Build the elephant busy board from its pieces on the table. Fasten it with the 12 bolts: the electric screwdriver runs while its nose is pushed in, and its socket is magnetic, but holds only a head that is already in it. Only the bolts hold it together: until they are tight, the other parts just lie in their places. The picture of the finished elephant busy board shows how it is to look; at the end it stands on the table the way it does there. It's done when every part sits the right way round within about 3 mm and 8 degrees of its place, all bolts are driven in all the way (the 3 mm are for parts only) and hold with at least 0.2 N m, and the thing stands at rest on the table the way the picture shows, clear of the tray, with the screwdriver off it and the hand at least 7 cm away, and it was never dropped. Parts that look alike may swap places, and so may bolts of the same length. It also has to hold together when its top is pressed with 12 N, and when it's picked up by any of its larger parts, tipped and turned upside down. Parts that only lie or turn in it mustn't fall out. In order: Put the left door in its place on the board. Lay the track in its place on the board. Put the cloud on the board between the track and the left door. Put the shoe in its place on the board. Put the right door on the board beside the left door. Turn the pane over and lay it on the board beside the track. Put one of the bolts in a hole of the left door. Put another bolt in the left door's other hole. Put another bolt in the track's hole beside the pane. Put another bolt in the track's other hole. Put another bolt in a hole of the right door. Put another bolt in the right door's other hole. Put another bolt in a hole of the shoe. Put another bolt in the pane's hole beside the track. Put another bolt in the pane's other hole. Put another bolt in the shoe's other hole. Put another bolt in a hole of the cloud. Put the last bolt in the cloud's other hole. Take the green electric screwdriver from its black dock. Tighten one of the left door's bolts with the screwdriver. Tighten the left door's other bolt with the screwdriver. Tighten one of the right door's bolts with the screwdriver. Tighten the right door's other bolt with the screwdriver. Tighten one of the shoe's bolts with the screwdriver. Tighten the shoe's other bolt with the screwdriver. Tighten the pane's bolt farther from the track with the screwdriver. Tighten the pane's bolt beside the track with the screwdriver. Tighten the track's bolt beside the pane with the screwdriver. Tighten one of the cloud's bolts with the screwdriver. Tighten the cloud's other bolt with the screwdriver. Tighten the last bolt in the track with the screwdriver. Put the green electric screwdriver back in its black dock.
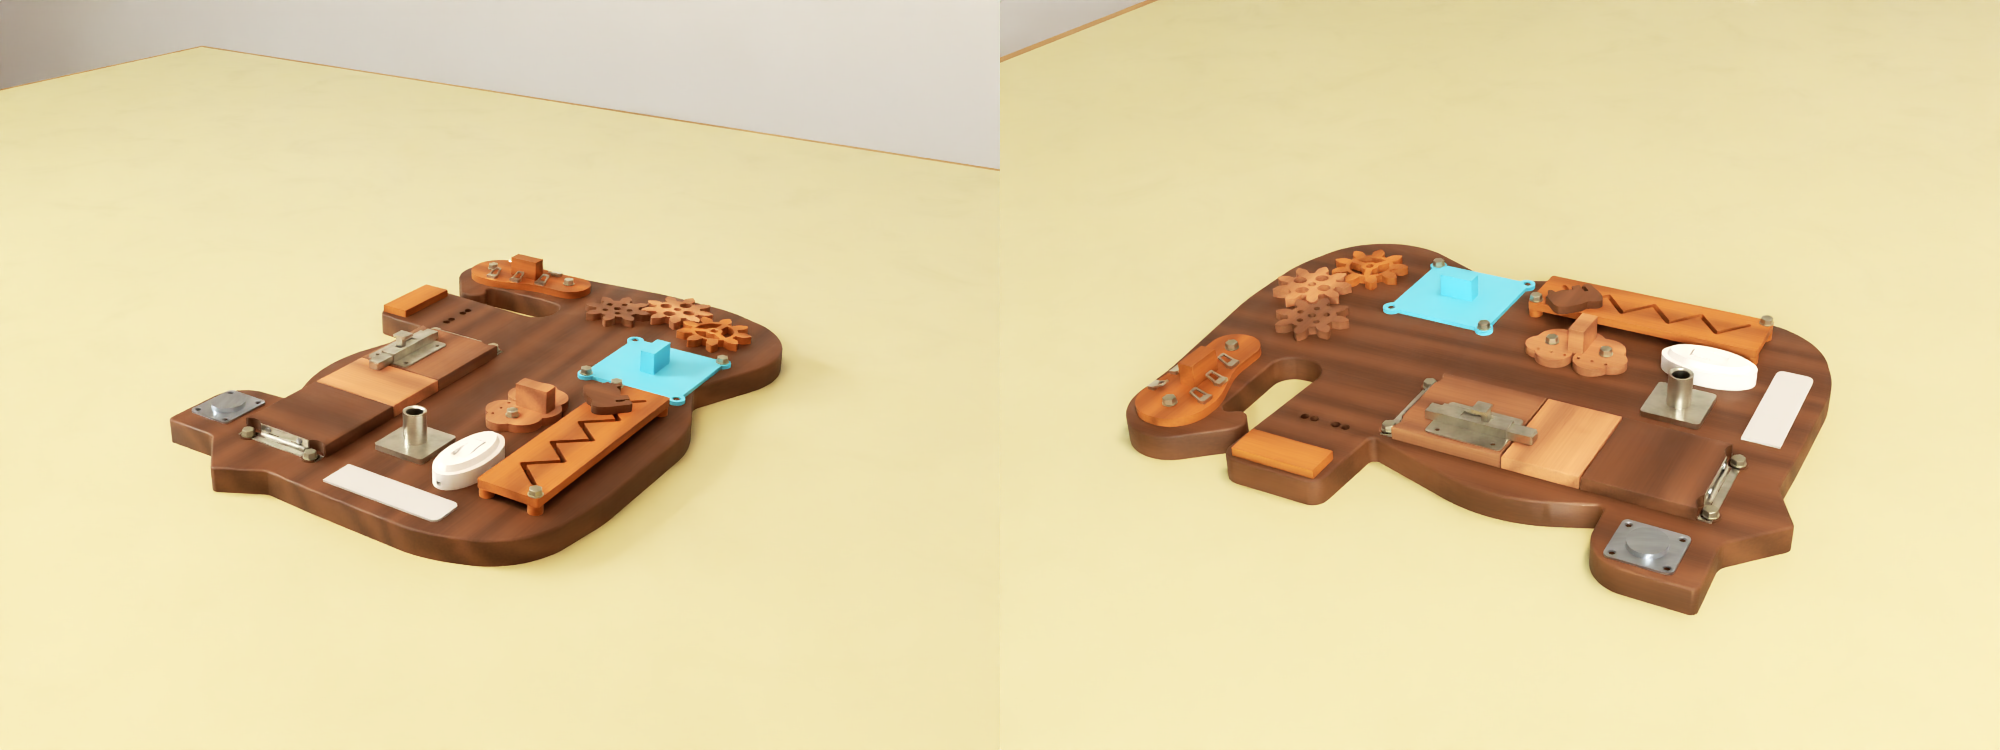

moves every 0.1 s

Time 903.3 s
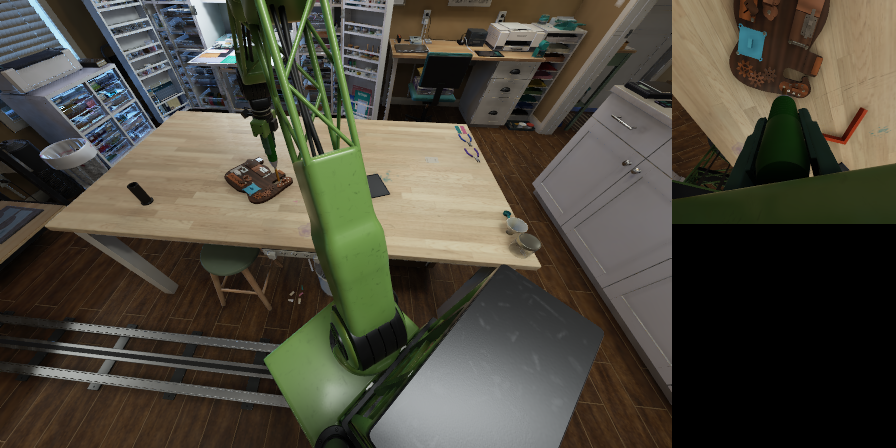C552 R436634447500600501522499598037e474491369

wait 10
R497499499500501500500
R488499495500505500500
R478499490500510500500
R468500486500515500500
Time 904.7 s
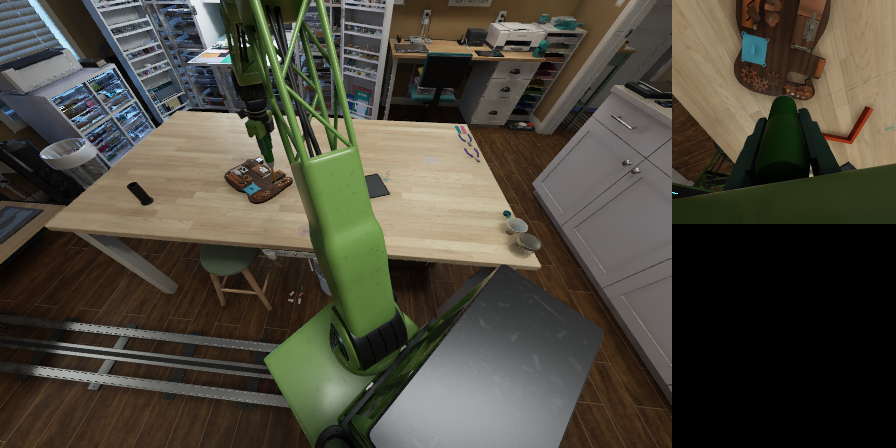C552 R431634445500600501529499596037e471492368

R462500484500518500500
R459500483500519500500
R461500482500518500500
R465500484500517501500
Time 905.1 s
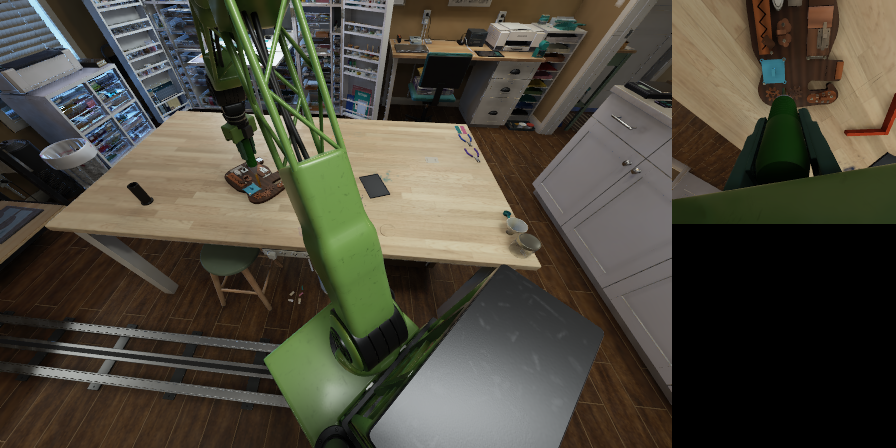C552 R415634438501600502554498584037e462493365

R470499487500514501500
R478498490500510500500
R485499494500507500500
R493499497
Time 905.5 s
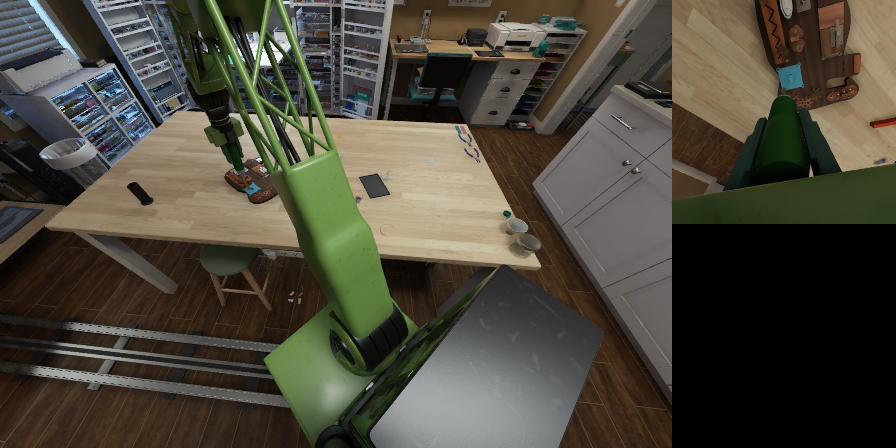C552 R405635434501600502567498574037e456494363

hold
hold
hold
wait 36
R500499499
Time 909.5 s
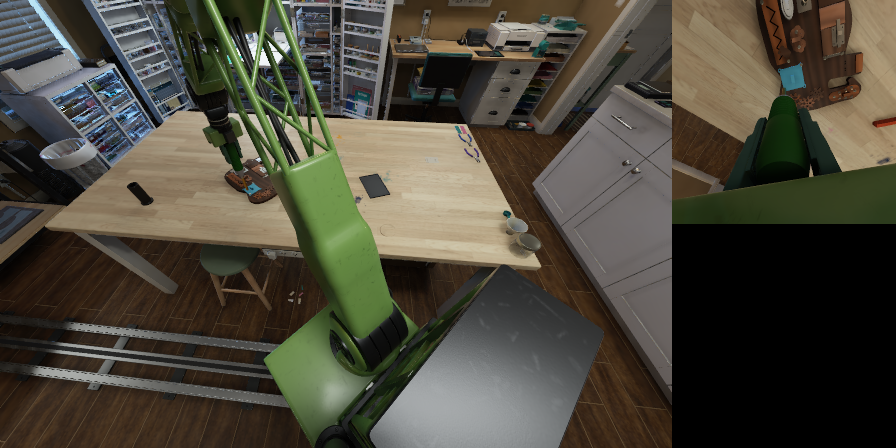C552 R404635434500600502567499574037e456494363

R503503497
R507508494500501501500
R506508495
R502504497
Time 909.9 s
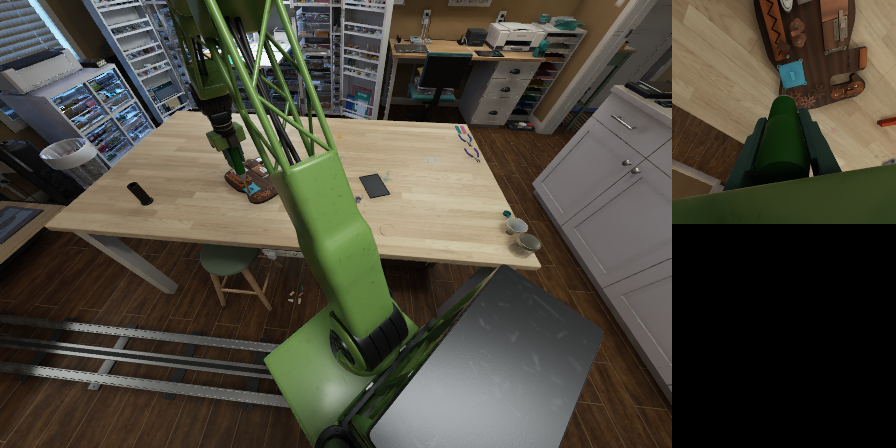C552 R406638432499600502568499573037e456494363

R500502499
R500501500
R500501501
hold
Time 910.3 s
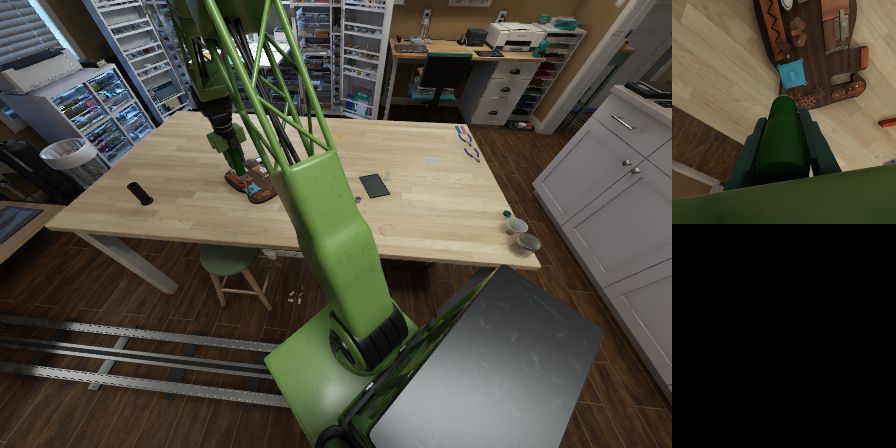C552 R406639432500600502568499573037e456494364

R499501500
hold
hold
R500501500500500500500
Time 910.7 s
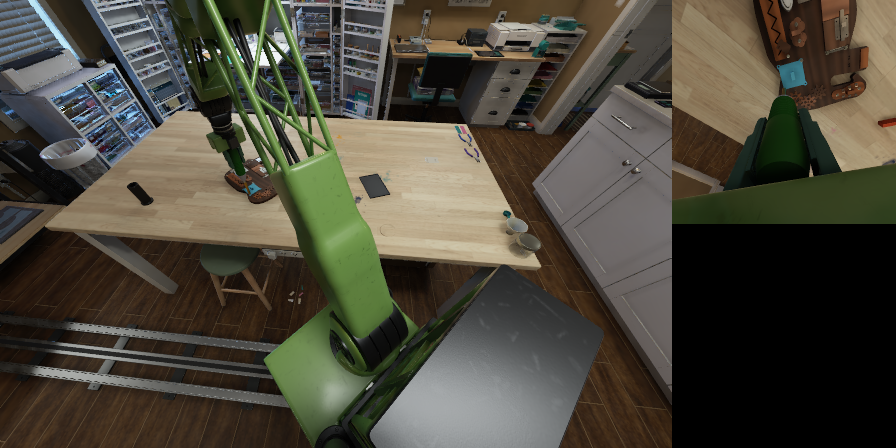C552 R406639432500600502568499573037e456494364

hold
hold
hold
hold
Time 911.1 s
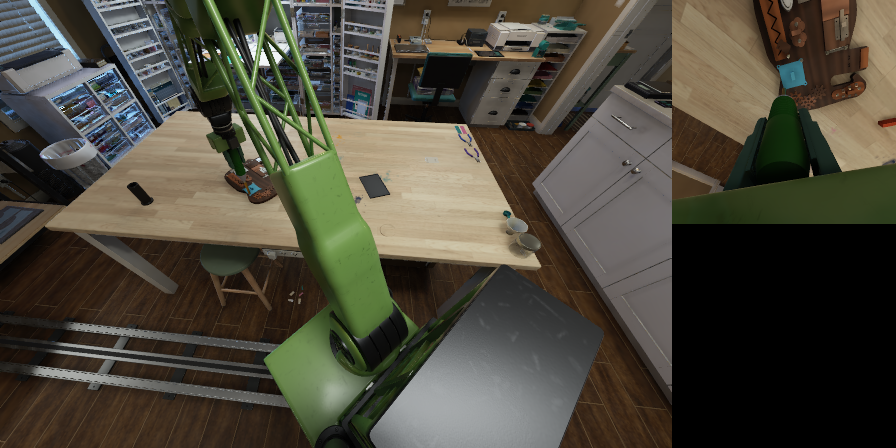C552 R406639432500600502568499573037e456494364

hold
hold
hold
hold
hold
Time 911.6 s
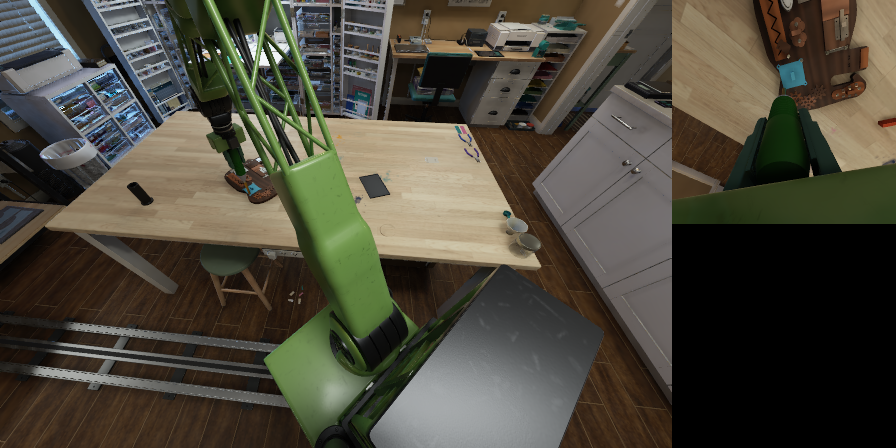C552 R406639432500600502568499573037e456494364

hold
hold
hold
hold
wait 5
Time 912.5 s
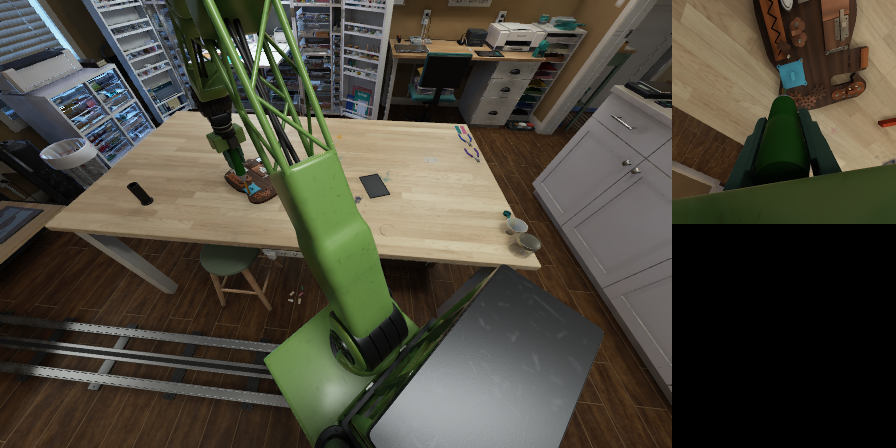C552 R406639432500600502568499573037e456494364

hold
hold
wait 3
R500502500
R500503500
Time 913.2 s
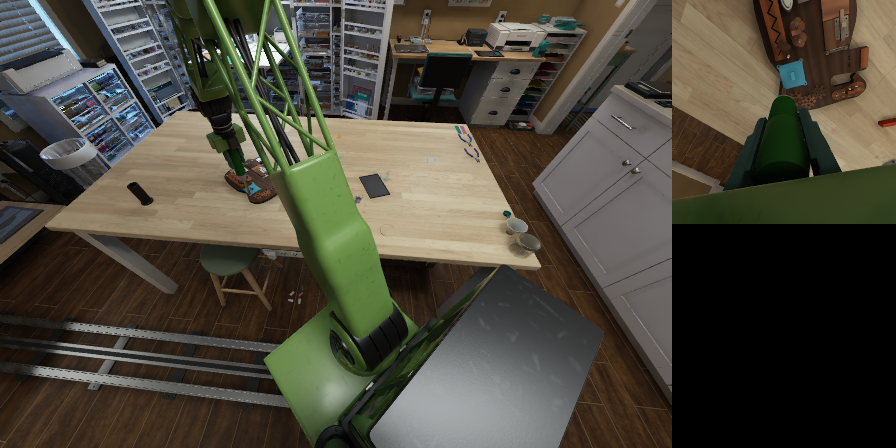C552 R406639432500600502568499573037e455495364

R500504500
R500504500
R500504500
R500504500
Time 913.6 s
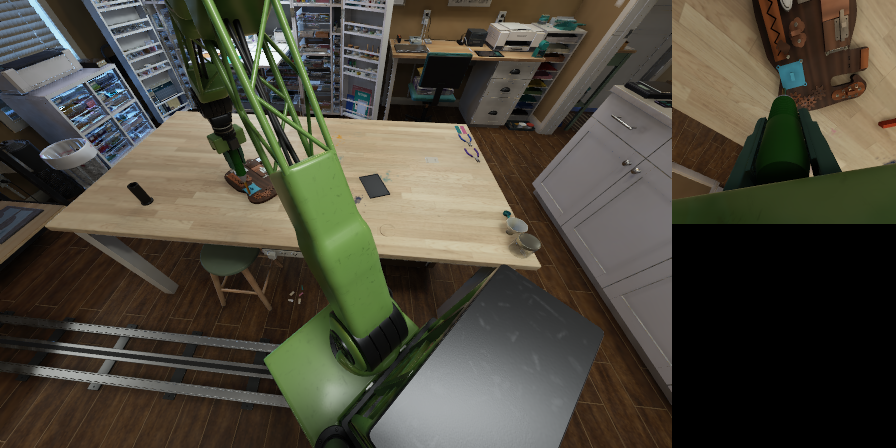C552 R406640432500600502568498573037e455495364

R499505500
hold
R499504500
R500504500
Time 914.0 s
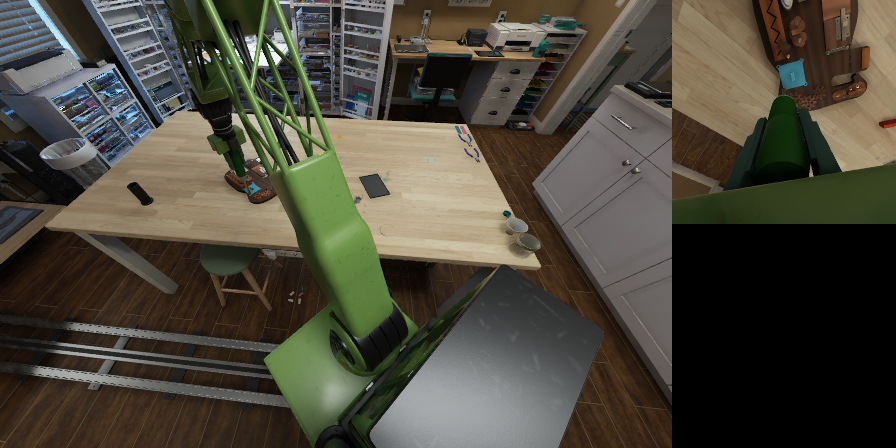C552 R406640432500600502568498573037e455495365

R500505500
hold
R500505500
hold
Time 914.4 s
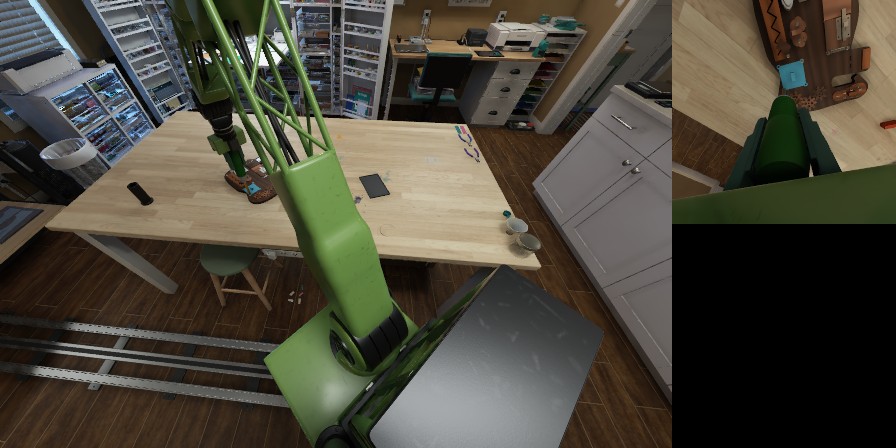C552 R406641432500600502568499573037e455495365

hold
R500505500
R500506500
hold
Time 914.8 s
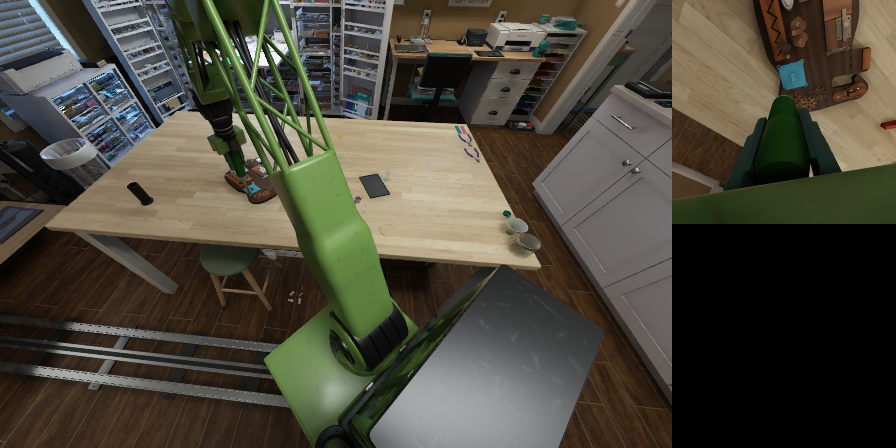C552 R406641432500600502568499573037e455495365

R500505500
hold
R500505500
hold
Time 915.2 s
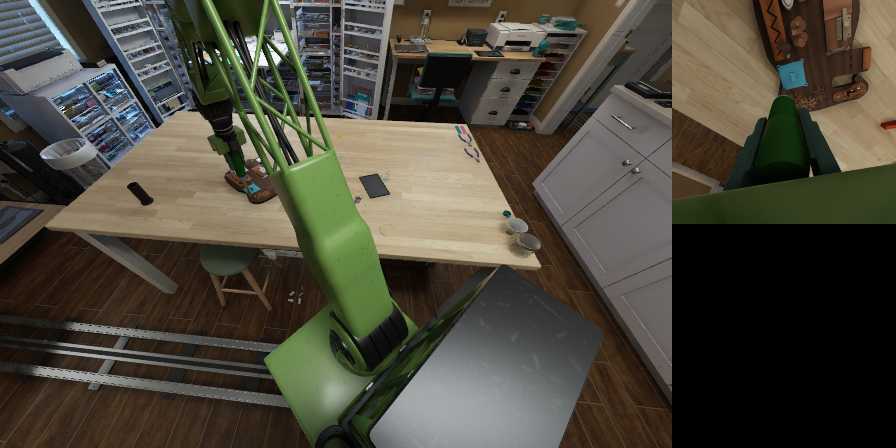C552 R406641432500600502568499573037e455495365

R500506500
hold
hold
hold
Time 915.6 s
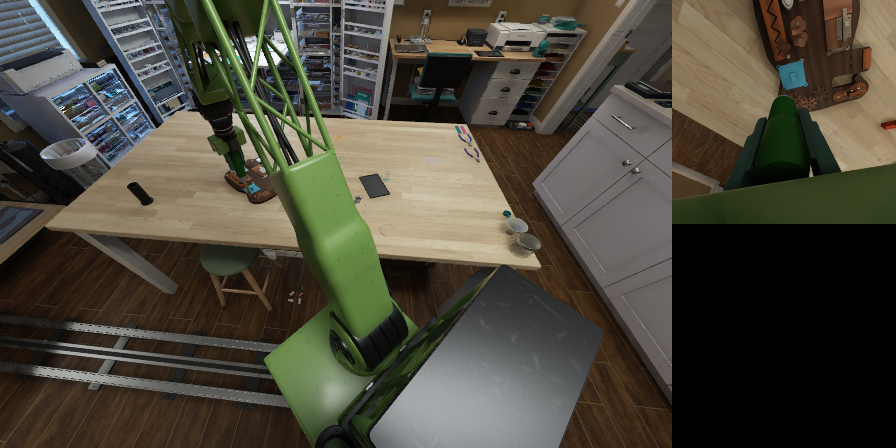C552 R406641432500600502568499573037e454496365

hold
hold
hold
hold
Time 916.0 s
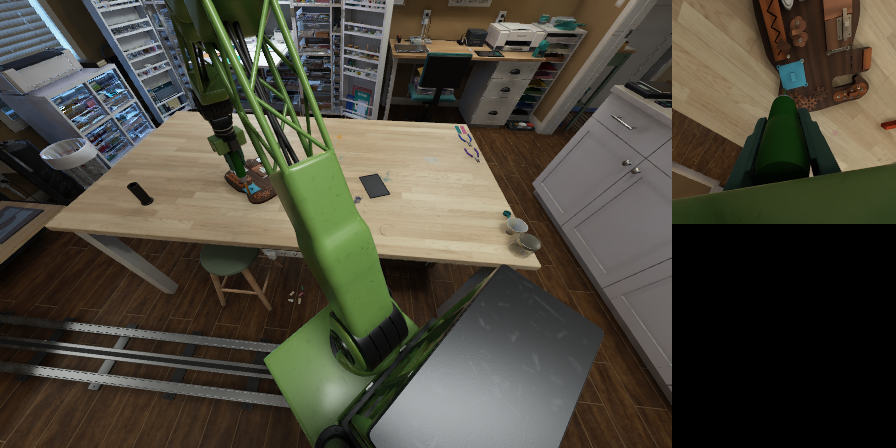C552 R406641432500600502568499573037e454496365

R500506500
hold
hold
hold
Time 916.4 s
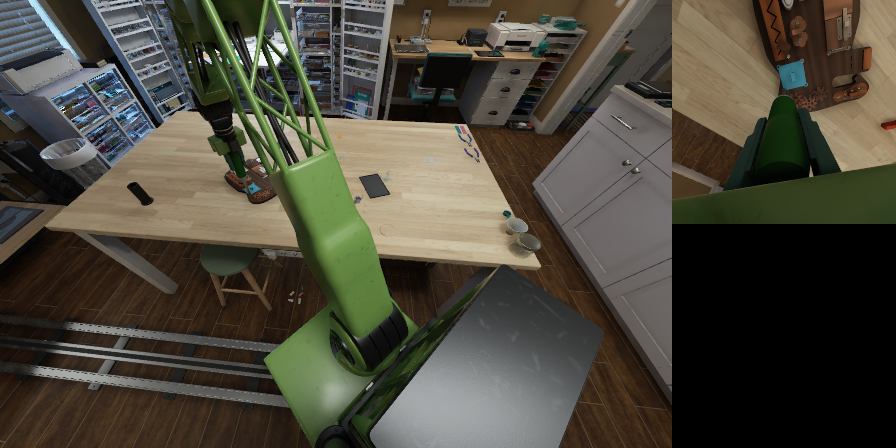C552 R406641432500600502568499573037e454496365

hold
hold
hold
hold
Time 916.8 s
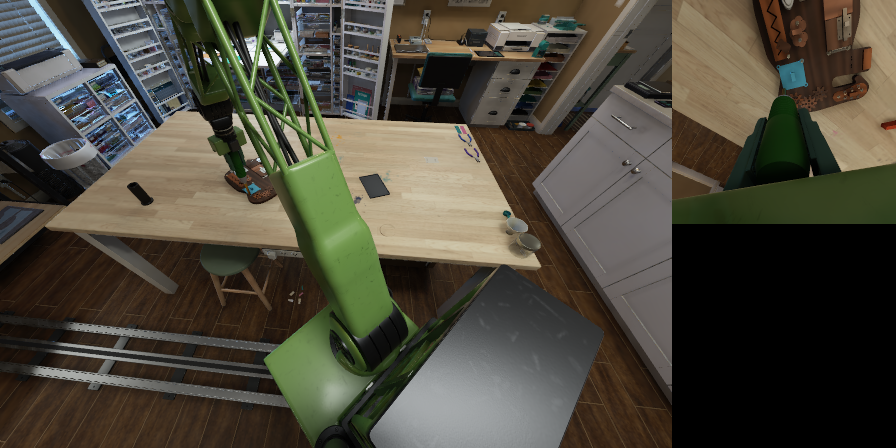C552 R406641432500600502568499573037e454496365

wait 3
R500505500
R500496500500498500500
R500485500500495500500
R501480500500495500500
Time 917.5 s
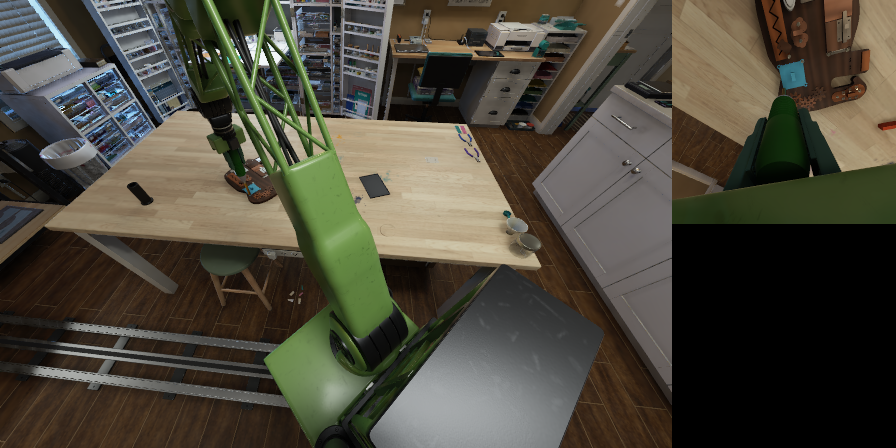C552 R406639432500600502565499576037e456495364

R500481500
R500488500
hold
hold
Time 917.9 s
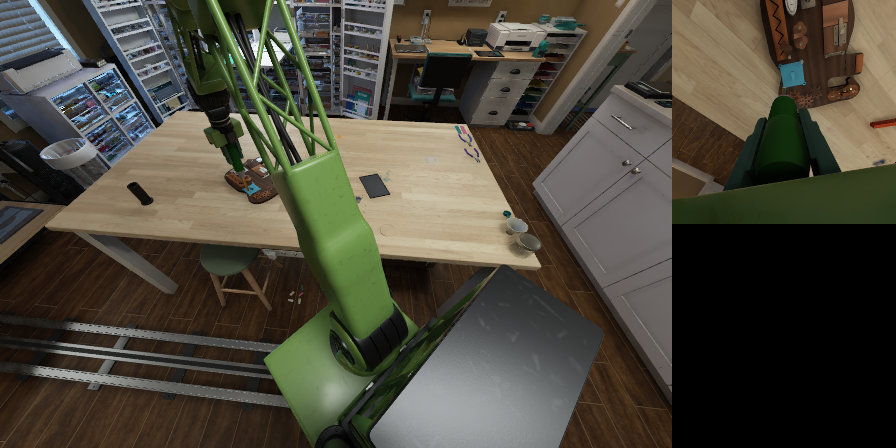C552 R406634432500600502564499577037e457493362

hold
hold
hold
hold
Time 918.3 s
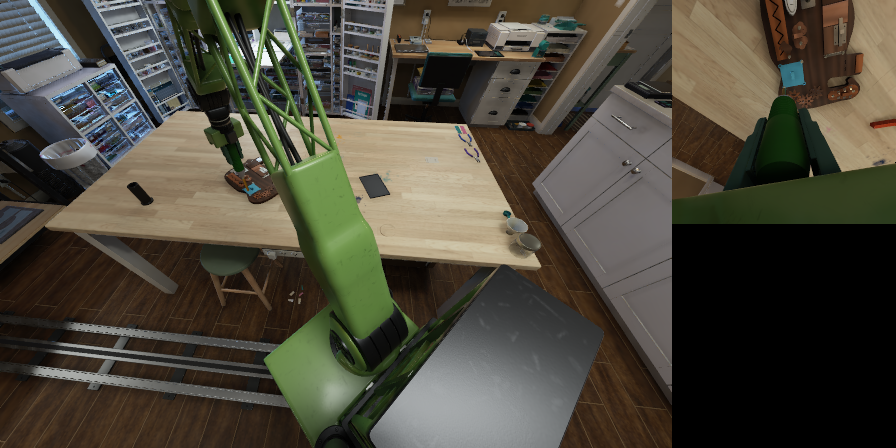C552 R406634432500600502564499577037e457493362

hold
hold
hold
hold
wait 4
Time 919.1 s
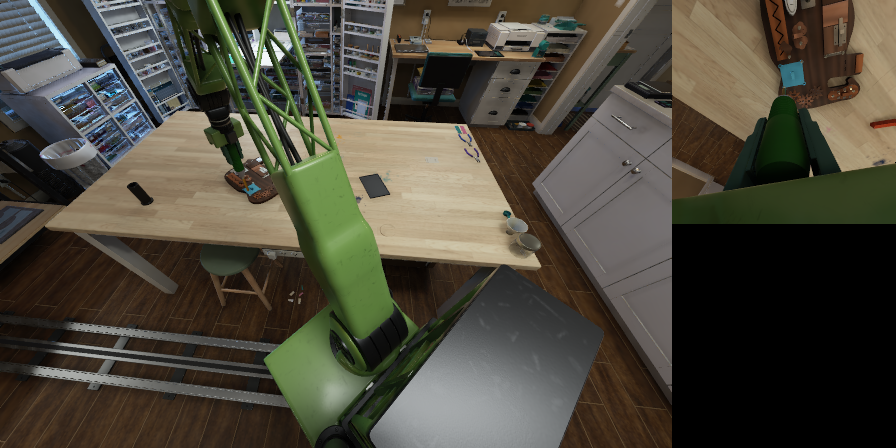C552 R406634432500600502564499577037e457493362

R499499510
R497500524
R496501536
R496501540
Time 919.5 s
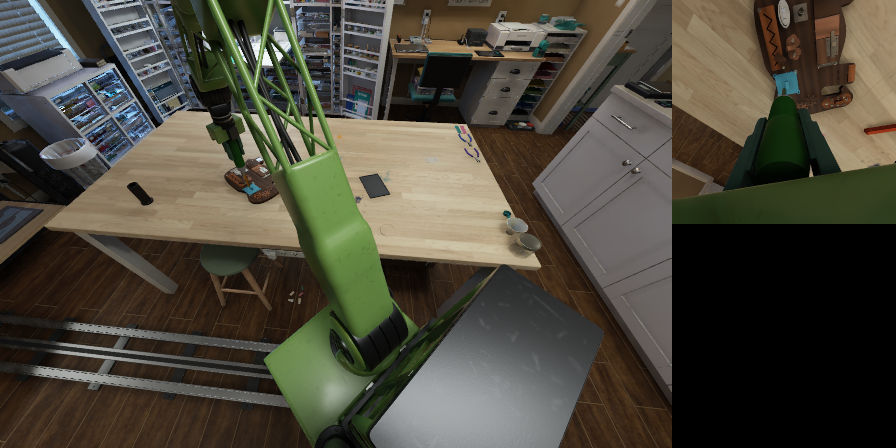C552 R405634441500600501564499577037e456496367

R496500535
R497500526
R498499513
R499499505
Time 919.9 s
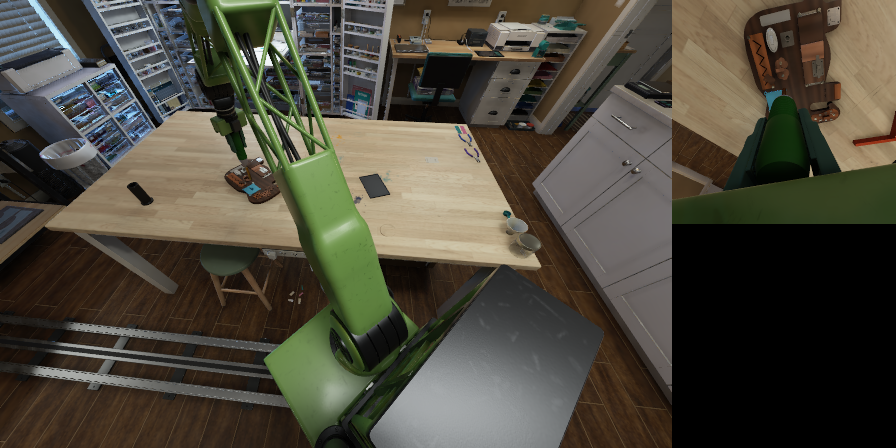C552 R404635452500600501564499577037e455501374

hold
hold
hold
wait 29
R501499499
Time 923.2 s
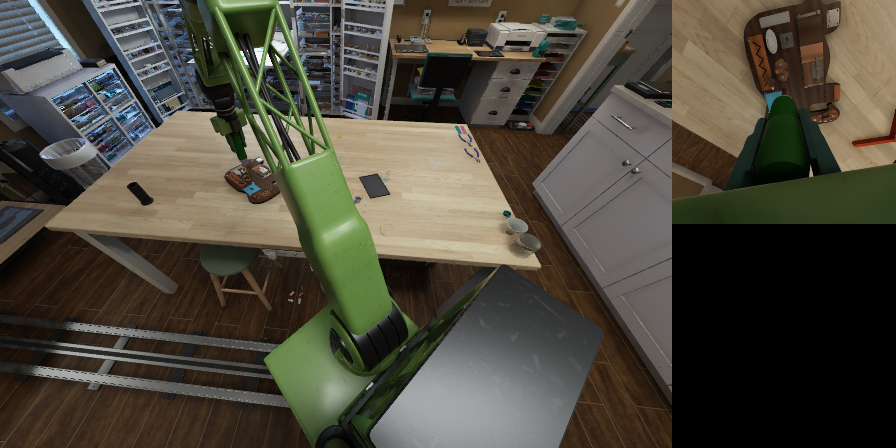C552 R404635452500600502564499577037e455501374

R503503497
R504508495501500500500
R504508495
R502505497
